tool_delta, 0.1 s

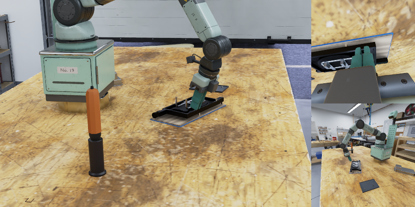R 127 509 1603, -29 93 22, -62 0 -78, 6. Camera 570, -1 30 95, 100 2 0

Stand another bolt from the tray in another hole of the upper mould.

R501510510501496502498
